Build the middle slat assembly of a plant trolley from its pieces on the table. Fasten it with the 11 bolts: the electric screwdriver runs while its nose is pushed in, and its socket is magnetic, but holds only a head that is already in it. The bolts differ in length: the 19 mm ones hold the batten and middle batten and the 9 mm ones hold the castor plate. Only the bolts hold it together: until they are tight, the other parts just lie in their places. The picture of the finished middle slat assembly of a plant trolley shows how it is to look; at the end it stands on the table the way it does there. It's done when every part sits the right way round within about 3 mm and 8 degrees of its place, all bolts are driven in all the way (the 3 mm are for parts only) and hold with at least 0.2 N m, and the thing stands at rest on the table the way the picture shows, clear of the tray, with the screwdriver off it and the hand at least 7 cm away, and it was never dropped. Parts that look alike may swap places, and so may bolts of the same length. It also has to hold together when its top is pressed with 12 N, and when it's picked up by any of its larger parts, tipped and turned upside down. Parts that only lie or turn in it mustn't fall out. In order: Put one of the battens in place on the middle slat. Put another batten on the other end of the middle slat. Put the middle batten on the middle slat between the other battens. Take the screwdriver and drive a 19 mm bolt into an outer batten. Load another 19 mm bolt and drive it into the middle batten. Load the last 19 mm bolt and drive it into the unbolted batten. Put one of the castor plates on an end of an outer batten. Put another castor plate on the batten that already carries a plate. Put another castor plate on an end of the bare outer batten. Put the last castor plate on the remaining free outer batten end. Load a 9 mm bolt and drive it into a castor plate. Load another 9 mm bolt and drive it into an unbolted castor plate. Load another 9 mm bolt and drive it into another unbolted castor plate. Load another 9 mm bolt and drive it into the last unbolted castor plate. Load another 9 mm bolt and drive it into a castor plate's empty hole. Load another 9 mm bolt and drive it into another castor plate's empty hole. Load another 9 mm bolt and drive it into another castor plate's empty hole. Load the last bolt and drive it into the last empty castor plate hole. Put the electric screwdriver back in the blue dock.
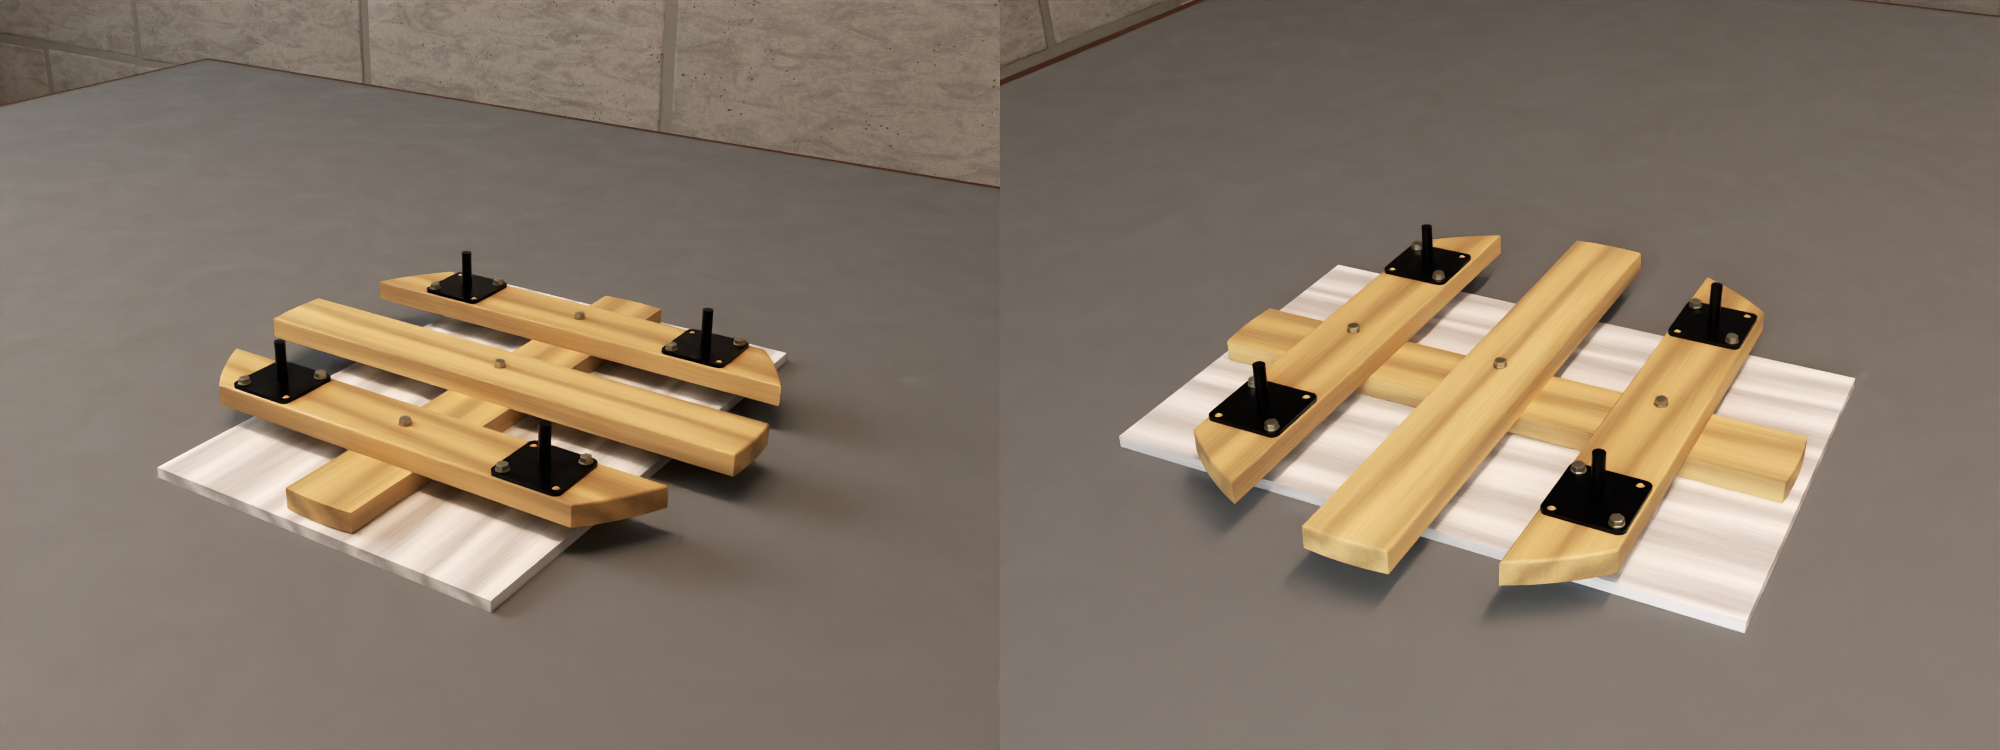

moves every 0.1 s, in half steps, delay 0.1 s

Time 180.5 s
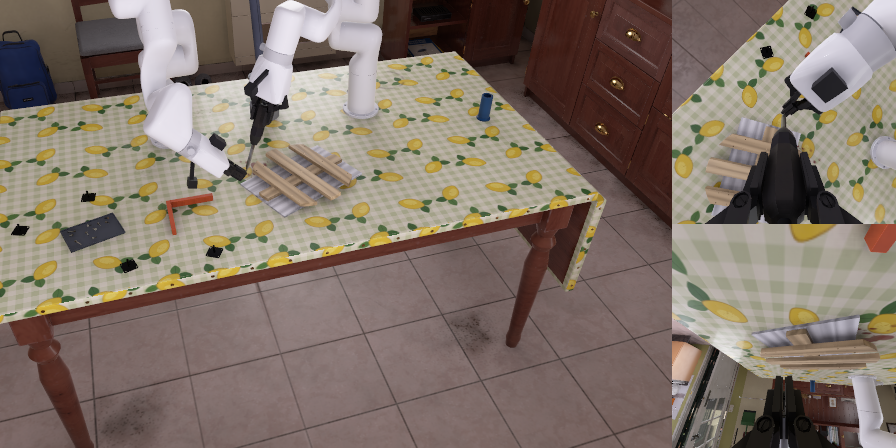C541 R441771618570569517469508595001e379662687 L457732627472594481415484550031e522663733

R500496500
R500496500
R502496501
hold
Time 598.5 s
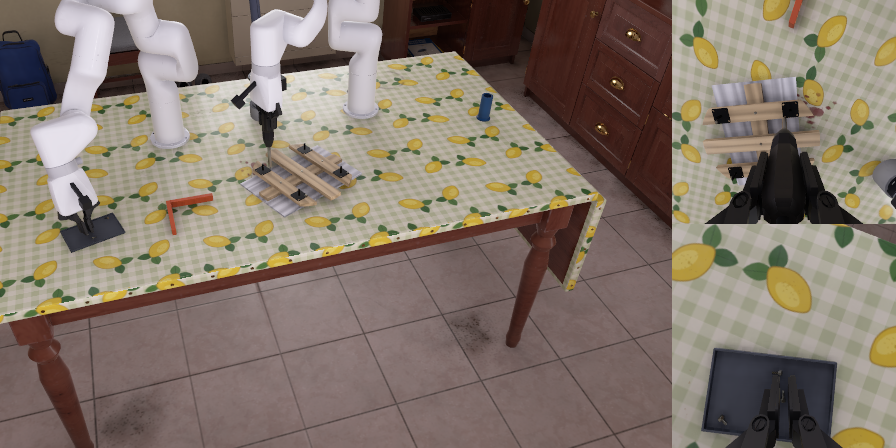C541 R341793583523594474424501435008e365669669 L458752652499600497439501579031e521662737

R501516503 L496504499
R504512501 L498502499
R497508501
R500506500 L500500500
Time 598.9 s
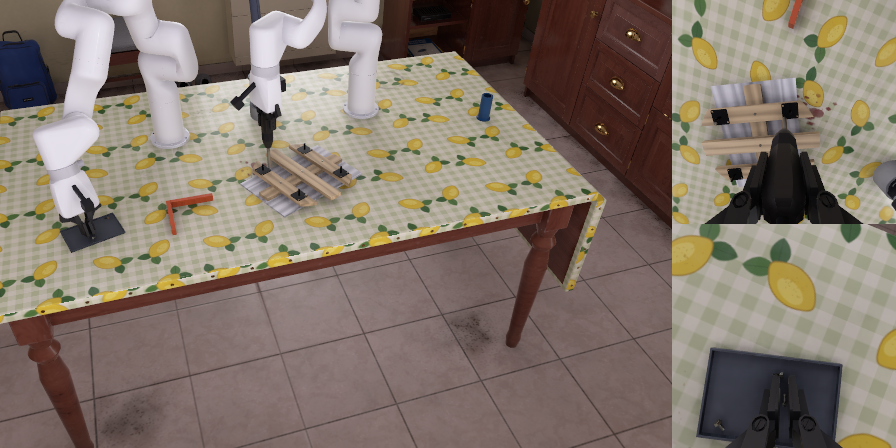C541 R341795583522594474424500435008e364670667 L458752652499600497439501579031e521663736

R500506500 L501502498
R500504500
L502502501
R499504502 L501500503
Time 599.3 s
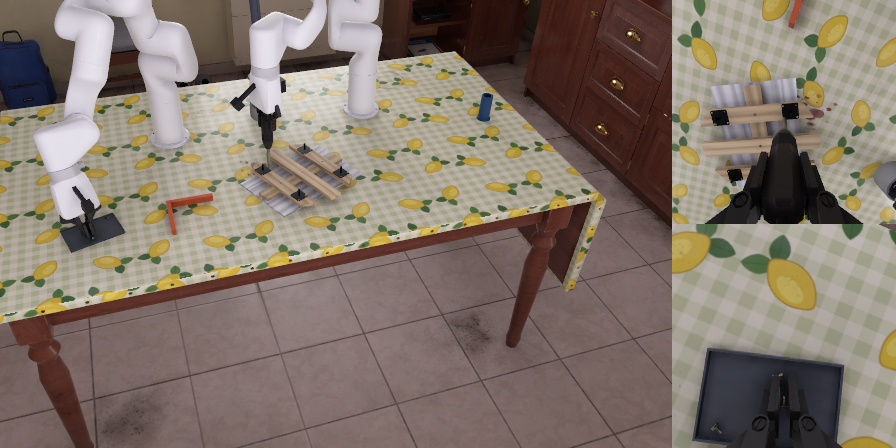C541 R341796583522594474424500435008e364671667 L458753652499600497439501579031e521663736

L501502503
R499504502500500500492
L501504503
hold
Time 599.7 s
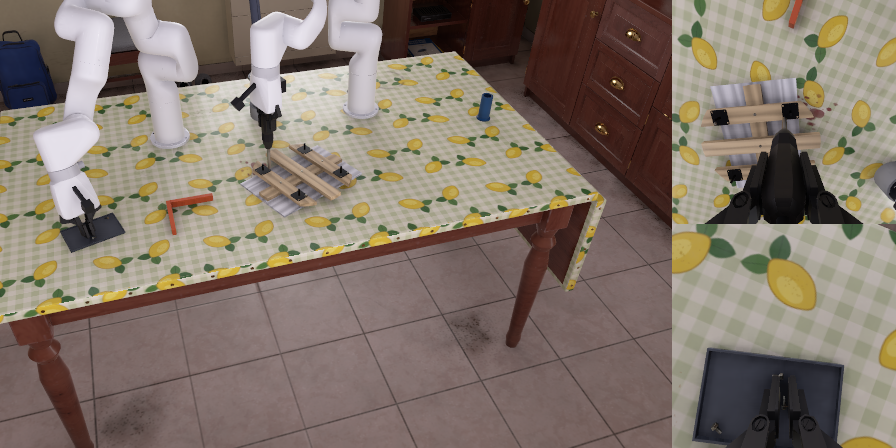C541 R341796583522594474424500435008e364671667 L458753652498600497439501579031e521663736

hold
hold
hold
hold
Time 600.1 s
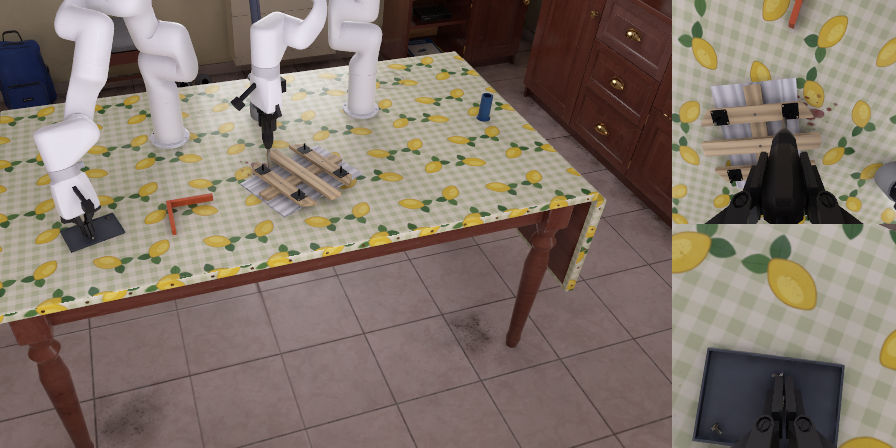C541 R341796583522594474424500435002e364671667 L458753652498600497439502579031e521663736

hold
hold
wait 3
Re491500501
hold
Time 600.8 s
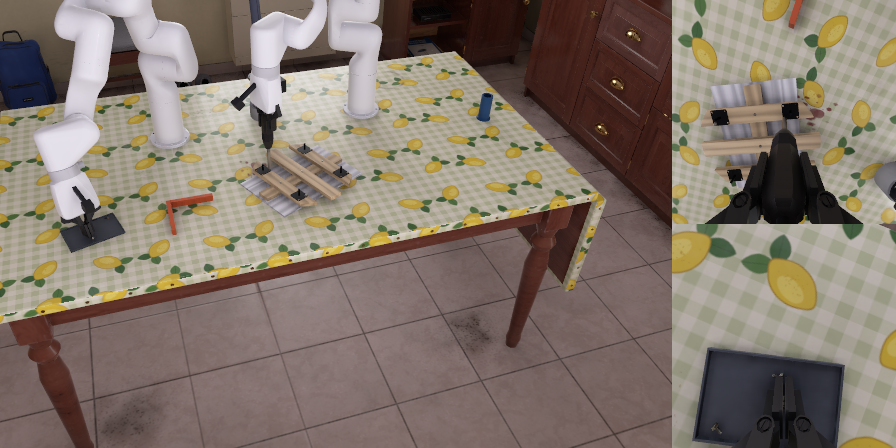C541 R341796583522594474424500435001e364671667 L458753652498600497439502579031e521662736

hold
L500504500
hold
hold
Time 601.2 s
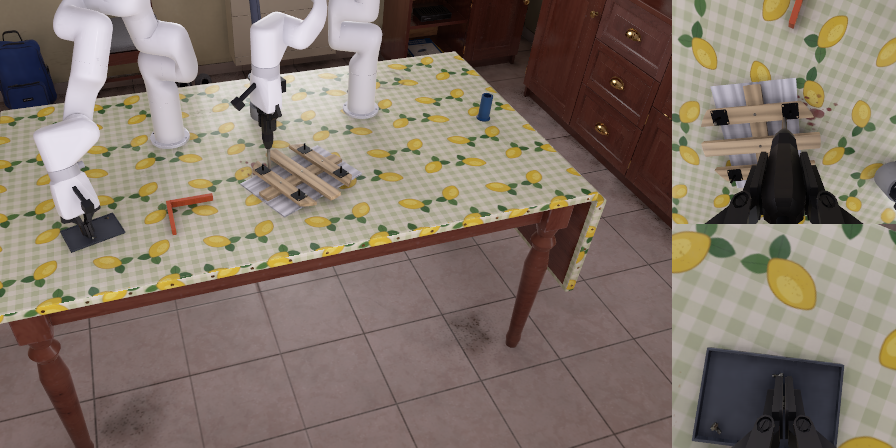C541 R341796583522594473424500435001e363670667 L458753652498600497439502579031e521663736

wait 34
L499502502
L499496502
L499494502
hold
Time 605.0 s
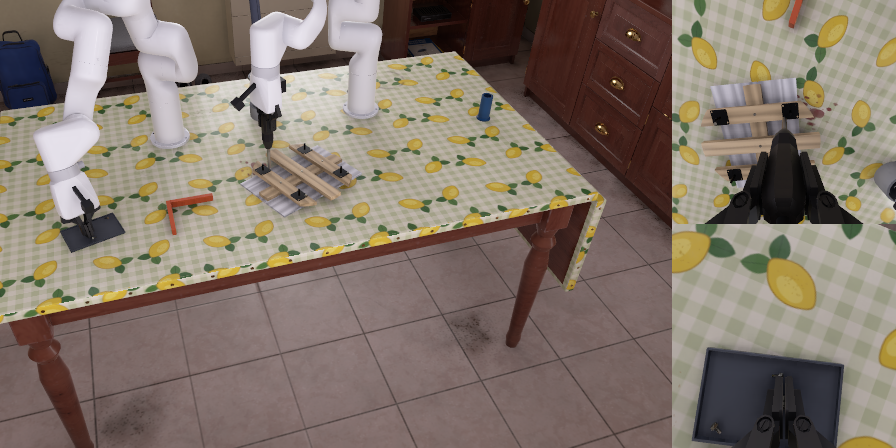C541 R341796583522594473424500435001e363670667 L458753653499600497439501579031e521663736

hold
L499498497
hold
L500502500
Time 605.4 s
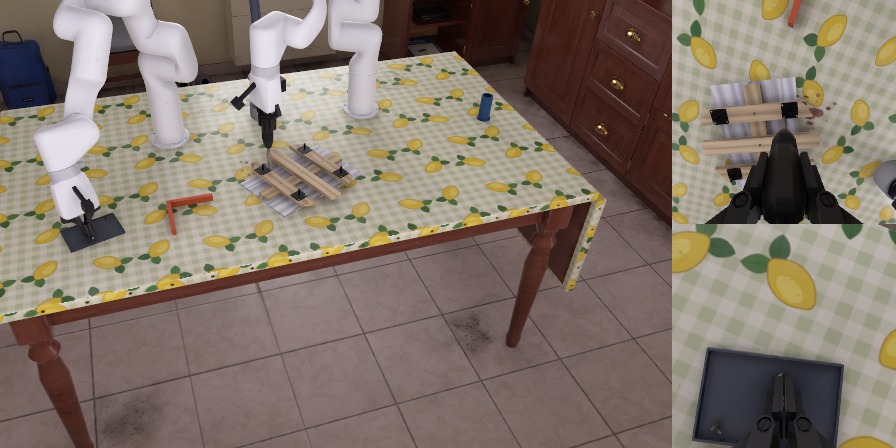C541 R341796583522594473424500435001e363670667 L458753652499600497439501579031e521663736

hold
L503500499
hold
L501500498
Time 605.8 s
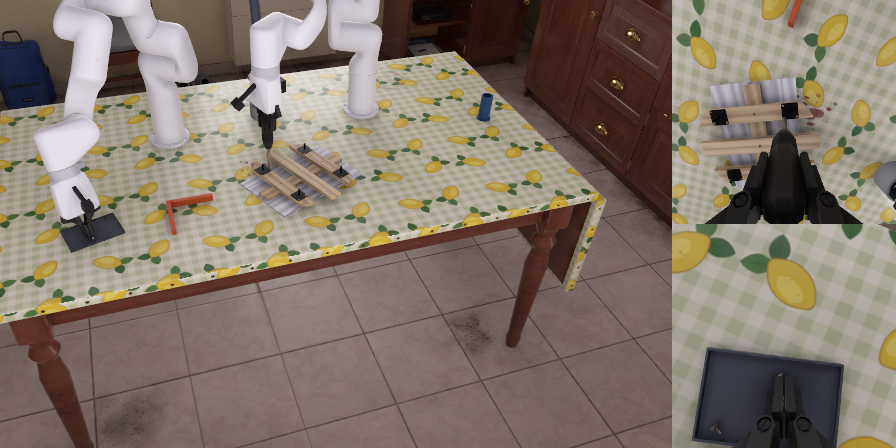C541 R341796583522594473424500435001e363670667 L458753652499600497439501579031e521663736

L500502500
hold
hold
hold
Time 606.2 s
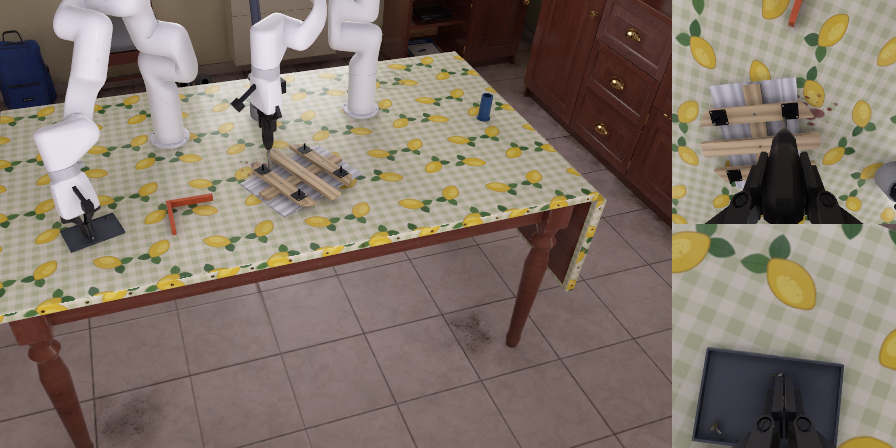C541 R341796583522594473424500435001e363670667 L458754652498600497439501579031e521663736

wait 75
R500500500 L500500500
R500490500 L500504500
R504474501502502501500 L500506500
R513450504503506497500 L500508500
R526440510508512494500 L500508500
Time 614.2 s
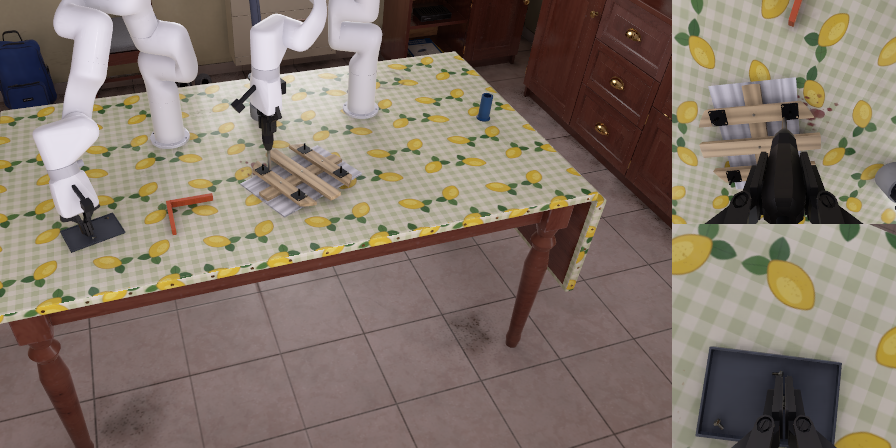C541 R341794583522594474424500435001e364670669 L458754652498600497439501579031e521663735

R540450519514520490500 L502510501
R559470525519526487500 L502510501
R563486528521528486500
R562486523521528488500
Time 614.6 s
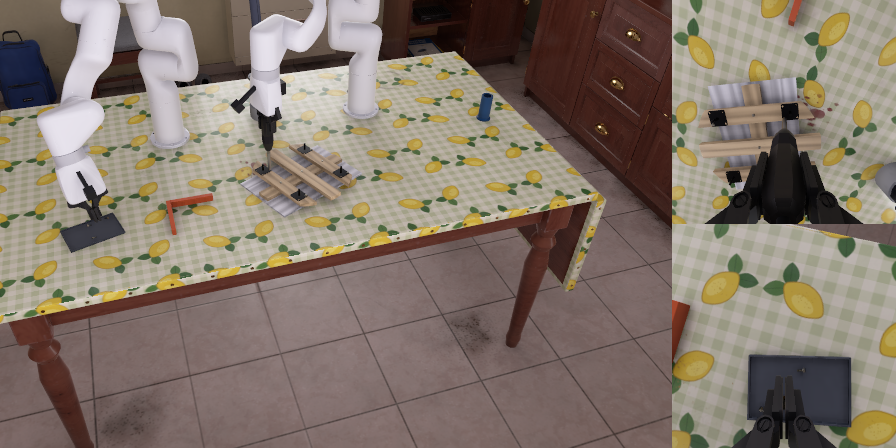C541 R351784588525595480415512449001e368665678 L458755652499600498439501579031e521663735

R561490525523530488500
R565488527523530488500
R563490528524530489500
R563490526522530490500 L502510501
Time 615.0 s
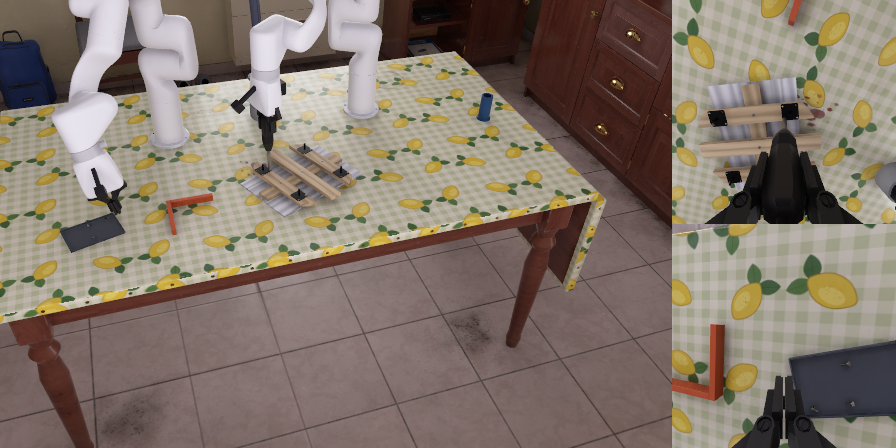C541 R362782592529595487408524468001e370663682 L458755652499600498439501579031e521663735

R563490526524530491500
R563490526524528491500
R563490528526528491500
R563488526523528493500
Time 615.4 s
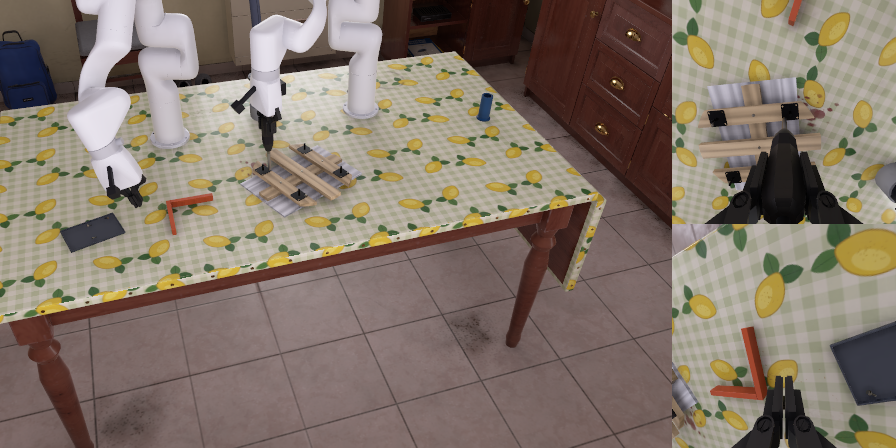C541 R375780598534594496406534493001e372662685 L458755652499600498439501579031e521663735

R563490526525530495500
R563492526525530495500
R563488526525528495500 L502510501
R561488525525528495500
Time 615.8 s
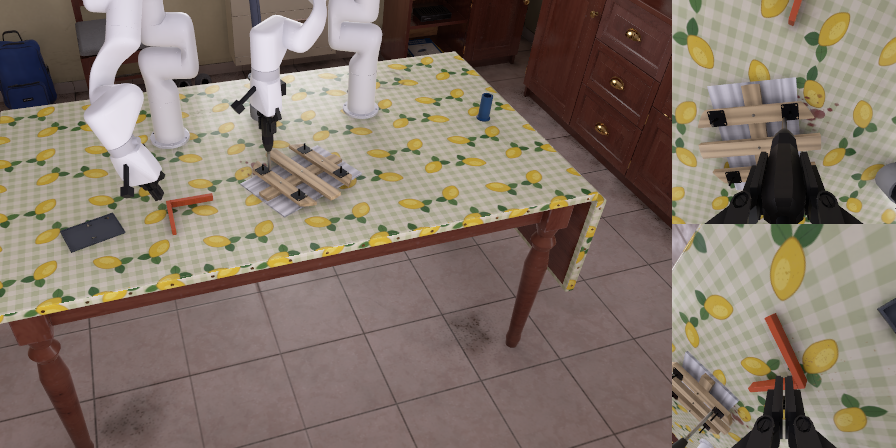C541 R389778603538592505409536518001e373662687 L458755652499600498439501579031e521663735

R563490526526528496500
R563490526528528498500
R561488525527528500500
R561490525527526500500
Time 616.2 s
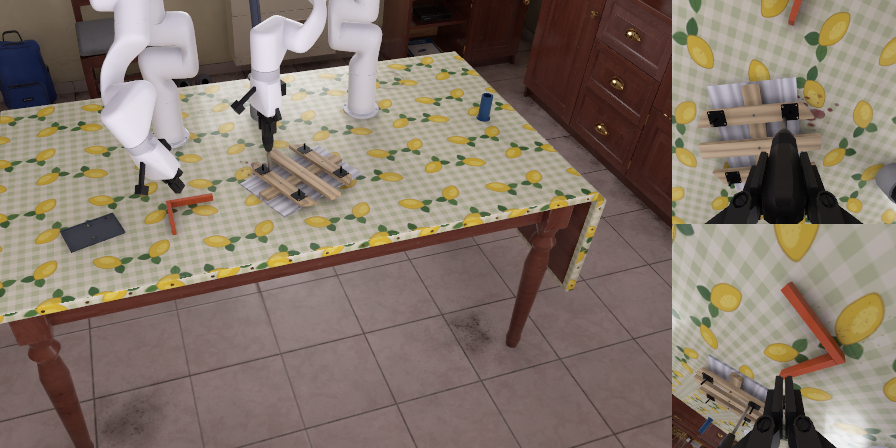C541 R401775609542590513416533543001e375661689 L458755652498600498439501579031e521663735

R565490527527528500500 L502510501
R563490526527526500500
R563490528527528500500
R563490526529526503500
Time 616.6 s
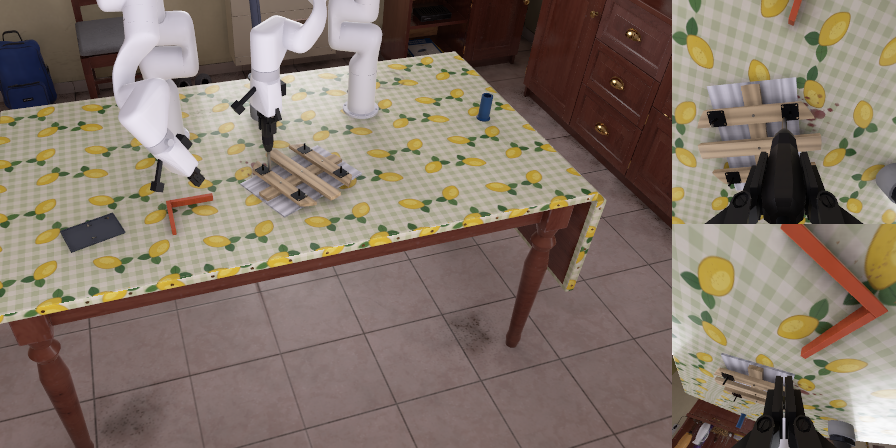C541 R414773614545587522426522564001e376661688 L458755652499600498439501579031e521663735

R561490525529526503500
R563488526527524502500 L502510501
R556492528522520503500
R550494526514512502500
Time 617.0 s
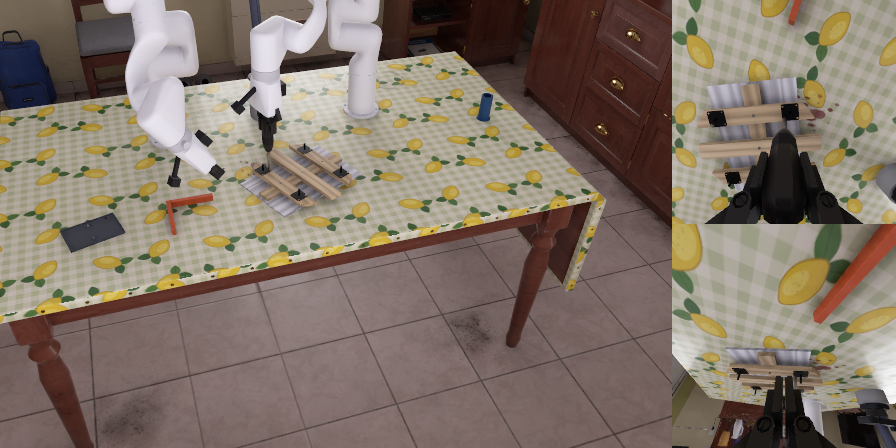C541 R427771619548582530440506580001e378662687 L458756652498600498439501579031e521663735

R536498520508506502500
R525498514
R512500508
R506500506501500498500 L502510501
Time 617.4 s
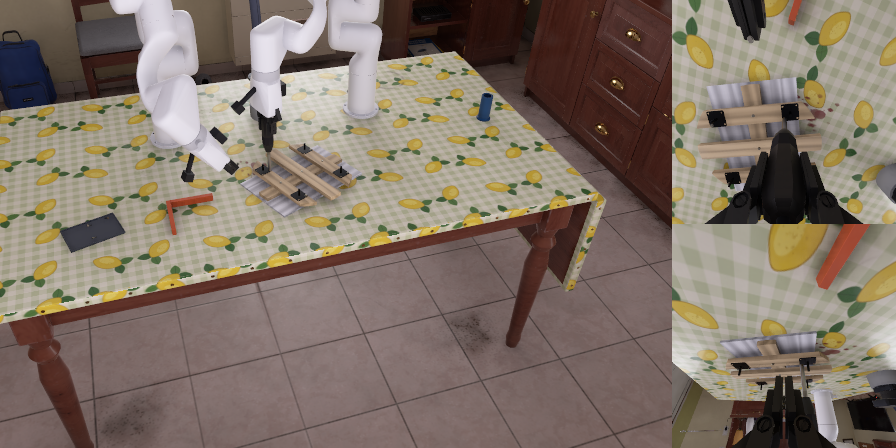C541 R435770624548581533444499583001e379662688 L458756652498600498439501579031e521663735

hold
R502500501
hold
R500500500
